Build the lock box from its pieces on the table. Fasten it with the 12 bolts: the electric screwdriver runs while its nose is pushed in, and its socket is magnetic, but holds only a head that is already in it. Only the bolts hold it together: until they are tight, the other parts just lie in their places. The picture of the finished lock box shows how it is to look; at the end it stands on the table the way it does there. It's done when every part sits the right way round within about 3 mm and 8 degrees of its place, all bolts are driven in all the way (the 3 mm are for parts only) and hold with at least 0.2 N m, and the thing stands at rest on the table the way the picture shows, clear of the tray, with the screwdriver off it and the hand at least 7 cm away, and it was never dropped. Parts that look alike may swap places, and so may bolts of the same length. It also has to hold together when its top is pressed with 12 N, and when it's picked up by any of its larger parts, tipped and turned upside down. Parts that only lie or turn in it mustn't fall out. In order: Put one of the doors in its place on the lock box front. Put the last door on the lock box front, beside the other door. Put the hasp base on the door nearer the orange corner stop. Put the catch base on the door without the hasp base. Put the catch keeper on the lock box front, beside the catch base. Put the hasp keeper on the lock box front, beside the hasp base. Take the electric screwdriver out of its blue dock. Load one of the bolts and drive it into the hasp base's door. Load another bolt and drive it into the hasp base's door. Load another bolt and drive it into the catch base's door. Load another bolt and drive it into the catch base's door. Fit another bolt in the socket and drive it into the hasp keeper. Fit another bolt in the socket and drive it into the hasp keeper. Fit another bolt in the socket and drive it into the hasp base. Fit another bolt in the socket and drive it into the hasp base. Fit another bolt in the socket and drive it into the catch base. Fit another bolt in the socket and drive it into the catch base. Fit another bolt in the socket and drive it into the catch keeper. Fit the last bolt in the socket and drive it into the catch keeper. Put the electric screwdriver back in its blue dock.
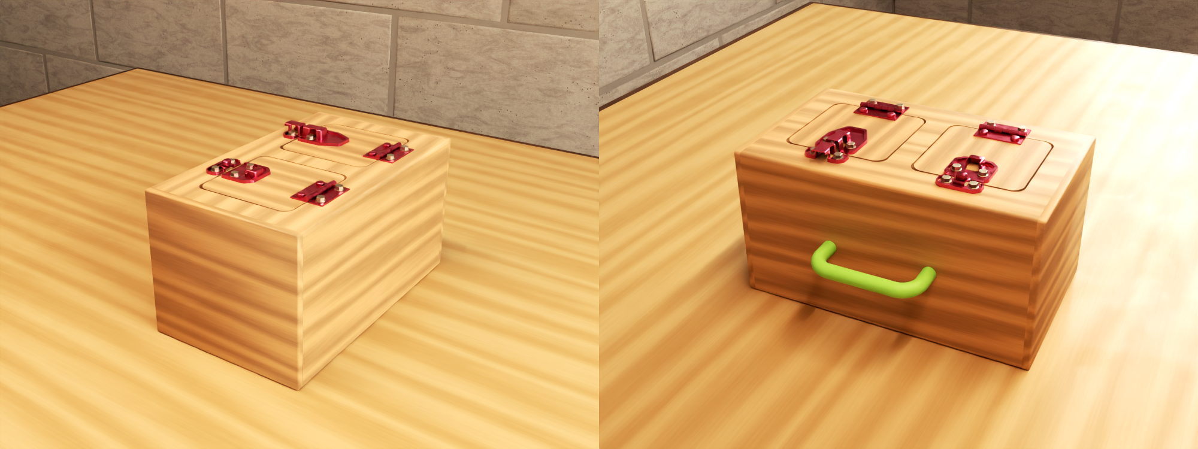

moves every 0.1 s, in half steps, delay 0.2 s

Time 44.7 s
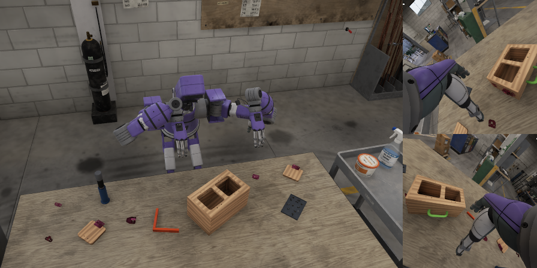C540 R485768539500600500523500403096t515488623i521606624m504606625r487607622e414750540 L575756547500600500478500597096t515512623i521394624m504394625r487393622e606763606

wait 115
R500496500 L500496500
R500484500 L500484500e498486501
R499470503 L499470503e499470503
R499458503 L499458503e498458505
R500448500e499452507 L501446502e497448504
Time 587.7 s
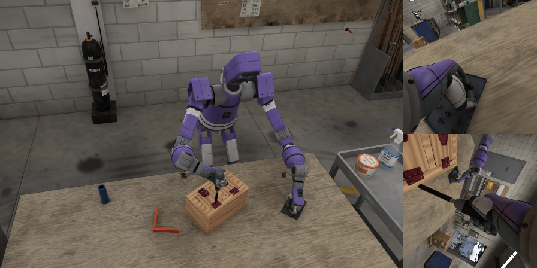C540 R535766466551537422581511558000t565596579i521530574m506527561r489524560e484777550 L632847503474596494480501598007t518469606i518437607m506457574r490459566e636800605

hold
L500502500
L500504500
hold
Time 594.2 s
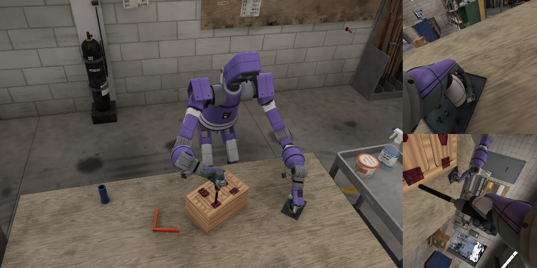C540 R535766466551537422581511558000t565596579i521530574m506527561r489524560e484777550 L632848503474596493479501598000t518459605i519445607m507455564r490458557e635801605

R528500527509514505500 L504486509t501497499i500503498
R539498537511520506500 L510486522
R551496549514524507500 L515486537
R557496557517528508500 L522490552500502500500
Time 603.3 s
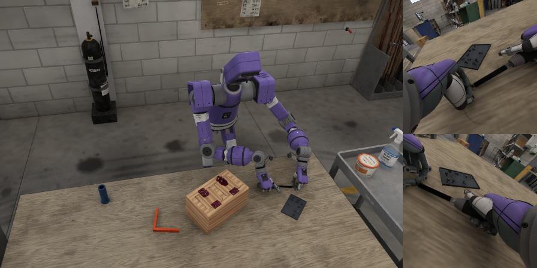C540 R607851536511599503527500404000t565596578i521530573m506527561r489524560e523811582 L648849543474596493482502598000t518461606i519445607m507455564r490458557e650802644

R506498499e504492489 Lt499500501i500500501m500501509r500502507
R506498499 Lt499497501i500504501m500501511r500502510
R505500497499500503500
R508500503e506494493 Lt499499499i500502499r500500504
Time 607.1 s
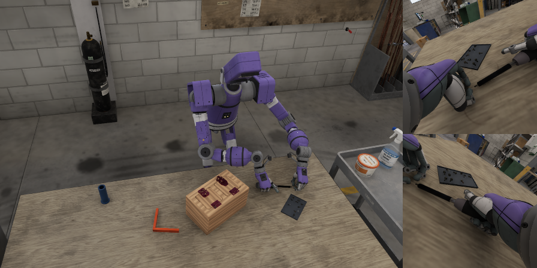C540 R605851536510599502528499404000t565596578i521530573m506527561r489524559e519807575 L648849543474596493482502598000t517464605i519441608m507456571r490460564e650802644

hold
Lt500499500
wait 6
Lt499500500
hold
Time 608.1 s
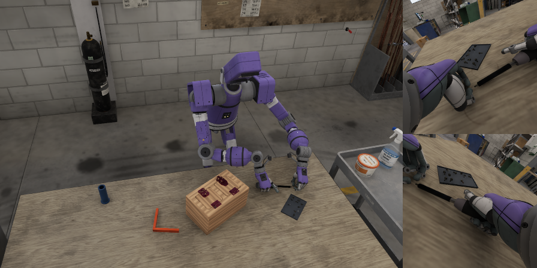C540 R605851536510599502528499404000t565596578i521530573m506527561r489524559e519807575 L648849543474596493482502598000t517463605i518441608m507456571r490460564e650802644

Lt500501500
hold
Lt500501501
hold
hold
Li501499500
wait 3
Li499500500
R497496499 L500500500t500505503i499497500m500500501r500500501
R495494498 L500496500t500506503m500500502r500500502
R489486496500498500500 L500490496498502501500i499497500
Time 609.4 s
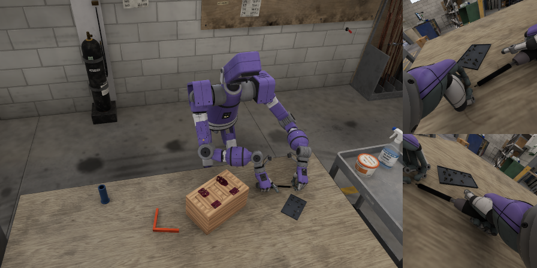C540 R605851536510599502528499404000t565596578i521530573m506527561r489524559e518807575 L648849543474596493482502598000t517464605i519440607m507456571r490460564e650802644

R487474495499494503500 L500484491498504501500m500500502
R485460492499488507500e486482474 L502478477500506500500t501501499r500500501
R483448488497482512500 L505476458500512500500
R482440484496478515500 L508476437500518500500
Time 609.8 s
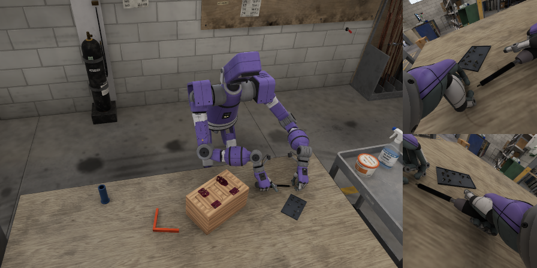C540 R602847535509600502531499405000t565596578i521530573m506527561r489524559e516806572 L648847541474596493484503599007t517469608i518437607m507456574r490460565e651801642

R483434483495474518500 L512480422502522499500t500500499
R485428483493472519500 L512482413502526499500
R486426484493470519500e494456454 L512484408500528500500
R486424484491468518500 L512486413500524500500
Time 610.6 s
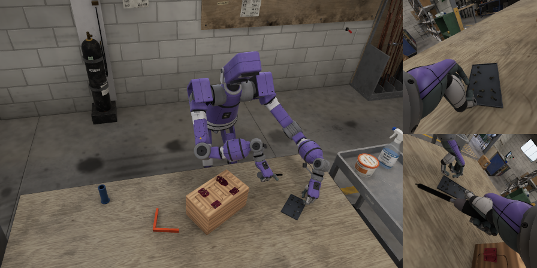C540 R595818528485598489566502425000t565596578i521530573m506527561r489524559e513790555 L653839510473596504516501599007t518469606i518437608m507456574r490460566e646787599

R484428485487470515500 L501498493
R484426485486470513500
R485426487486470513500e485450472 L500500500500500500500
R484428485484470512500
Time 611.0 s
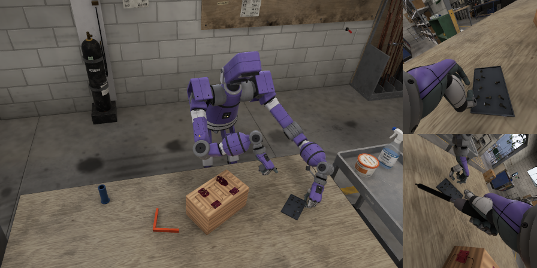C540 R591802524478594474581503442000t565596578i521530573m506527561r489524559e511780549 L653839507473596504519501598007t518469606i518437608m507456574r490460566e645784595

R482430486483470510500 L500500500
R479436483485472509500
R474442477484470508500
R466452470483470506500
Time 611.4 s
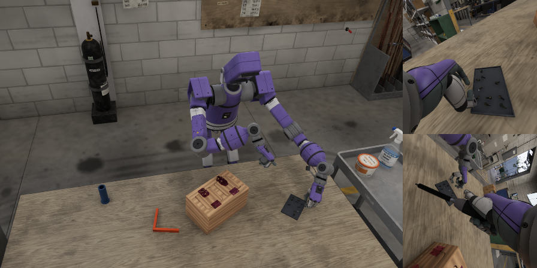C540 R587787520478588457592504461000t565596578i521530573m506527561r489524559e507771545 L653839507473596504519501598007t518469606i518437608m507456574r490460566e645784595

R458460462481470507500
R454468458481472507500
R450472455482472504500
R447474452481470502500
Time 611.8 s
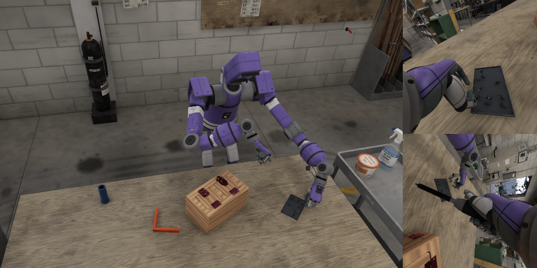C540 R580777513484579441598506482000t565596578i521530573m506527561r489524559e494766544 L653839507473596504519501598007t518469606i518437608m507456574r490460566e645784595

R449478451481470502500
R448476449480470500500
R450476450482470499500e433484522
R448478449481470498500
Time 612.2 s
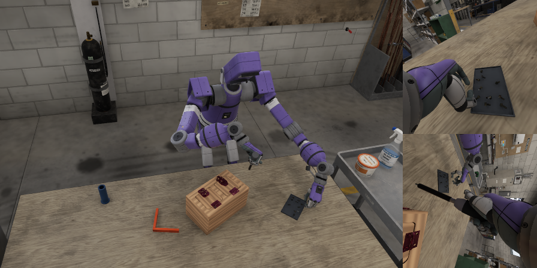C540 R569771502498569428600507503000t565596578i521530573m506527561r489524559e479764547 L653839507473596504519501598007t518469606i518437608m507456574r490460566e645784595

R446478450481470498500
R446484450481470498500
R447486448480470496500
R444492447481470493500
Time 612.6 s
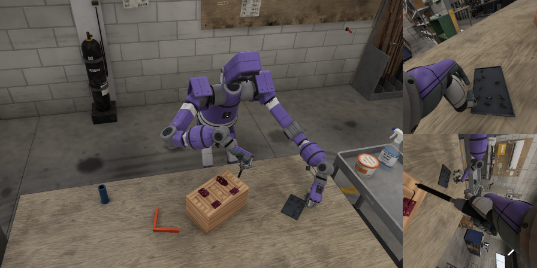C540 R559766490516558420597508525000t565596578i521530573m506527561r489524559e467761552 L653839507473596504519501598007t518469606i518437608m507456574r490460566e644783595

R444496447481470493500
R444502447481470493500
R452506454483474492500
R463508462488478492500
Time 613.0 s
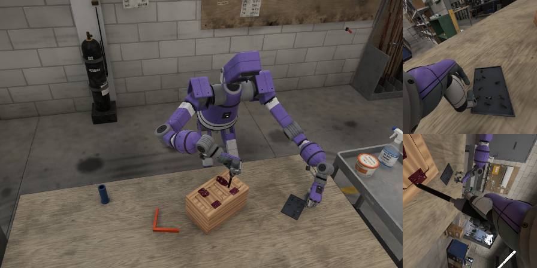C540 R547764478537545418589508545000t565596578i521530573m506527561r489524559e462763556 L653839507473596504519501598007t518469606i518437608m507456574r490460566e645783595

R471510471491484495500
R481510482495490498500
R492510493497496499500
R499506498498498501500
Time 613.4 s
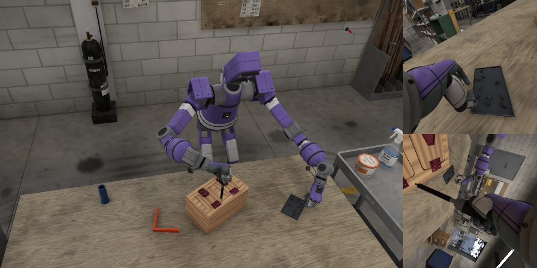C540 R540766471551535421582508556000t565596578i521530573m506527561r489524559e465767555 L653839507473596504519501598007t518469606i518437608m507456574r490460566e645783595

R500500500
hold
hold
hold
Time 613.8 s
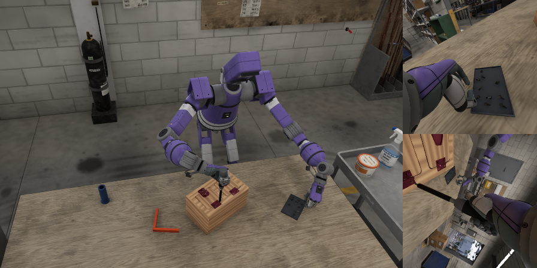C540 R540767470552534422581509558000t565596578i521530573m506527561r489524559e466767555 L653839507473596504519501598007t518469606i518437608m507456574r490460566e645783595

R500500500503500501500
hold
hold
hold
hold
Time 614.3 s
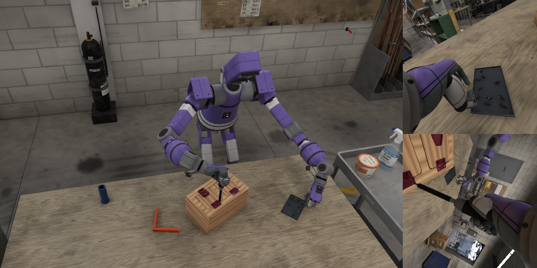C540 R540768470552535422581509558000t565596578i521530573m506527561r489524559e466767555 L653839507473596504519501598007t518469606i518437608m507456574r490460566e644783595

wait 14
R503502501
R503506501
R503508501
R500506500
R500506500
R500508500
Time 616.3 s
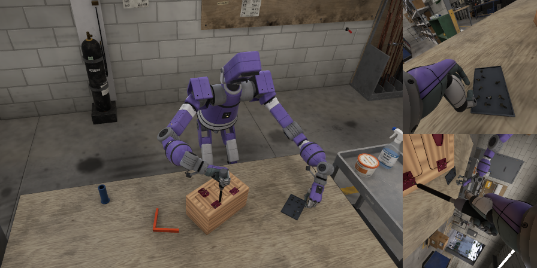C540 R540769470552535422581509558000t565596578i521530573m506527561r489524559e466768555 L653839507473596504519501598007t518469606i518437608m507456574r490460566e644783595

R500506500
R500504500
R501504502
R501504502
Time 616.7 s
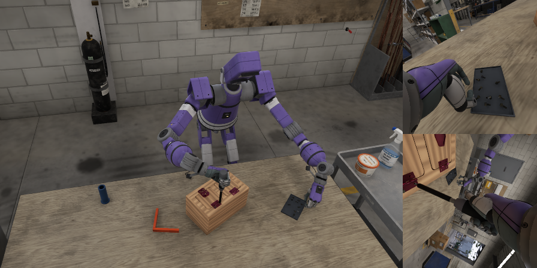C540 R540770470552535422581509558000t565596578i521530573m506527561r489524559e466769555 L653839507473596504519501598007t518469606i518437608m507456574r490460566e644783595

R498502501
R498502501
R500504500
R500504500
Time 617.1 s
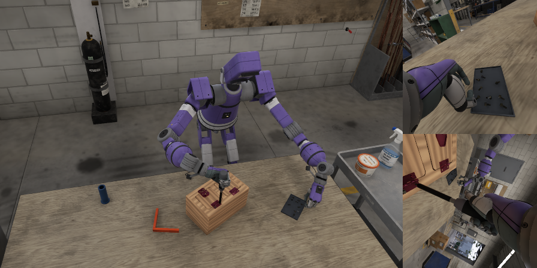C540 R540771470552535422581509558000t565596578i521530573m506527561r489524559e466769556 L653839507473596504519501598007t518469606i518437608m507456574r490460566e644783595

R500504500
R501504502
R500498500
hold
R500498500
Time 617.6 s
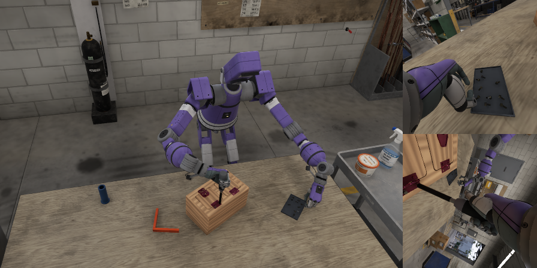C540 R540772470552535422581509558000t565596578i521530573m506527561r489524559e466769556 L653839507473596504519501598007t518469606i518437608m507456574r490460566e644783595

hold
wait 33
R501500502500500500500
R503502501
R501502502
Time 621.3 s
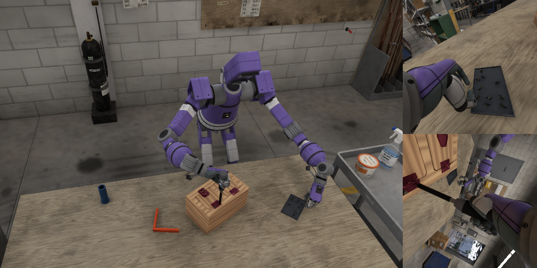C540 R540772470552535422581509558000t565596578i521530573m506527561r489524559e466769556 L653839507473596504519501598007t518469606i518437608m507456574r490460566e644783595

R499502503
hold
R498502501
R497502499
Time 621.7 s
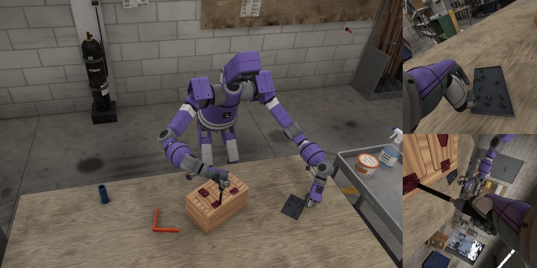C540 R540772470552534422581509558000t565596578i521530573m506527561r489524559e466770556 L653839507473596504519501598007t518469606i518437608m507456574r490460566e644783595

R498502496
R501502497
R502500499
R503500501
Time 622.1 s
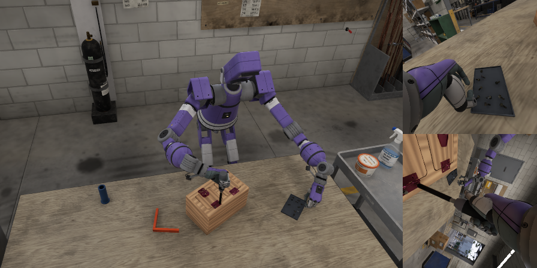C540 R540772470552535422581508558000t565596578i521530573m506527561r489524559e466770556 L653839507473596504519501598007t518469606i518437608m507456574r490460566e644783595

R504500503
R502498504
R498498505
R495498504
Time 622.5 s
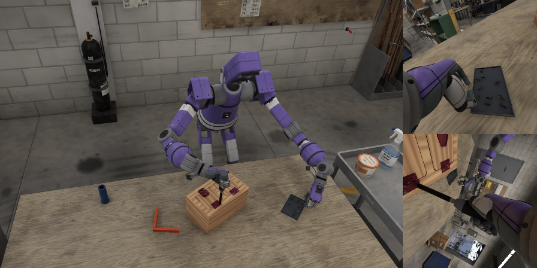C540 R541772470552535422581509558000t565596578i521530573m506527561r489524559e466770556 L653839507473596504519501598007t518469606i518437608m507456574r490460566e644783595

R496500500
R496500497
R498500496
R500500496
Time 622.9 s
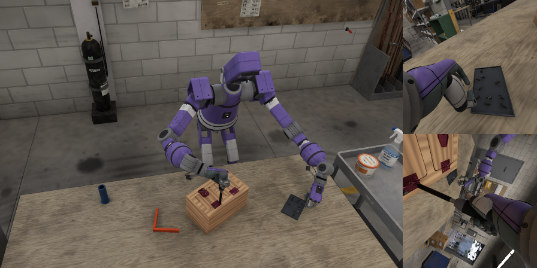C540 R540772470552534422581509558000t565596578i521530573m506527561r489524559e466770556 L653839507473596504519501598007t518469606i518437608m507456574r490460566e645783595

R503498496
R503498501
R500500504
hold
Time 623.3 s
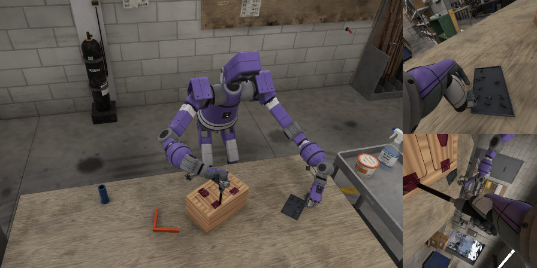C540 R540772470552535422581508558000t565596578i521530573m506527561r489524559e467770555 L653839507473596504519501598007t518469606i518437608m507456574r490460566e644783595

hold
hold
R500500500
Re564568499
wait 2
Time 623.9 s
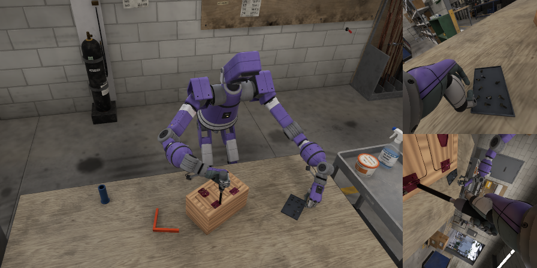C540 R540772470552534422581509558000t565596578i521530573m506527561r489524559e470774555 L653839507473596504519501598007t518469606i518437608m507456574r490460566e644783595

hold
hold
hold
hold
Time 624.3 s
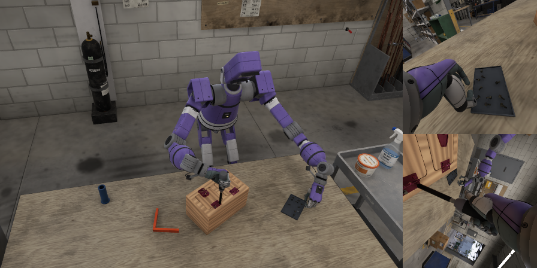C540 R540772470552535422581508558000t565596578i521530573m506527561r489524559e474778556 L653839507473596504519501598007t518469606i518437608m507456574r490460566e644783595

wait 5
R500504500
R500506500
R500508500500500500500
R500510500
R500508500498500501500
R500508500
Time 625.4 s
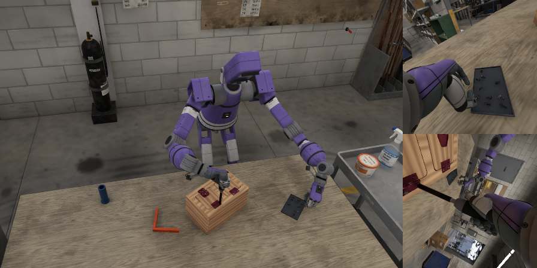C540 R540773470552534422581508558000t565596578i521530573m506527561r489524559e474779556 L653839507473596504519501598007t518469606i518437608m507456574r490460566e644783595

hold
R499510498
R499510498499500498500
hold
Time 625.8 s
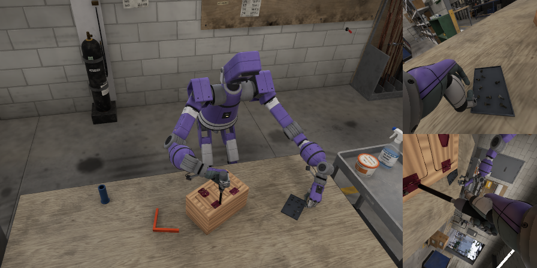C540 R540773470552534422581509557000t565596578i521530573m506527561r489524559e474779556 L653839507473596504519501598007t518469606i518437608m507456574r490460566e644783595

R502510499
hold
hold
hold
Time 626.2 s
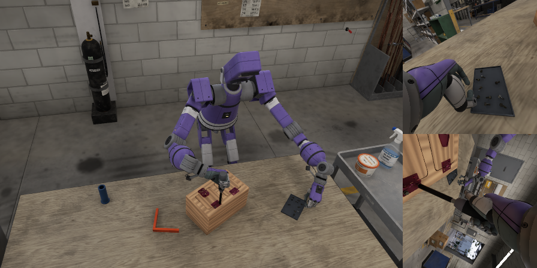C540 R540773470552534422581508557000t565596578i521530573m506527561r489524559e474779556 L653839507473596504519501598007t518469606i518437608m507456574r490460566e644783595

R500510500
hold
hold
R502510499
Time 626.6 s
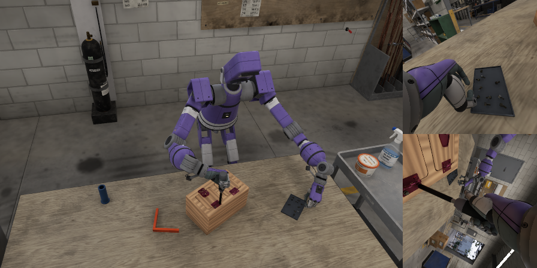C540 R540773470552534422581508557000t565596578i521530573m506527561r489524559e474779556 L653839507473596504519501598007t518469606i518437608m507456574r490460566e644783595

hold
hold
R501510497
hold
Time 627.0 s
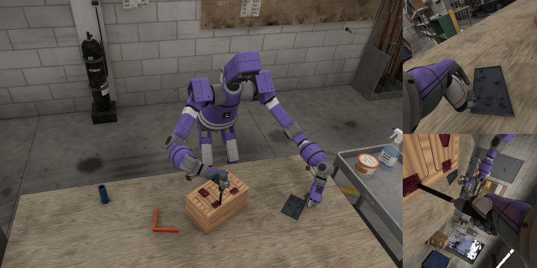C540 R540774470552534422581508557000t565596578i521530573m506527561r489524559e474779556 L653839507473596504519501598007t518469606i518437608m507456574r490460566e644783595

R500510500
R500510500
hold
R502510499
